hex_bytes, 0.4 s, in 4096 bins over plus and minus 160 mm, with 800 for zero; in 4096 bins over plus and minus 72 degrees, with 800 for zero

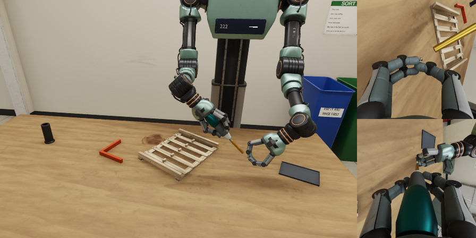R 172 417 771, 68 70 -21, 64 -71 -27, 21, tips 0 -20 145, 12 20 146, -12 17 146. L 287 531 748, -70 71 9, -45 -53 72, 0, tips 0 5 129, 12 -3 130, -12 -2 130. Base. Camera 605, 0 43 90, 100 -1 0

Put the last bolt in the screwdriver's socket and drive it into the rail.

8088008698077FB847F2F8008008008008008008008008008248377FF800800800FFF800800800800800800800800800800800800
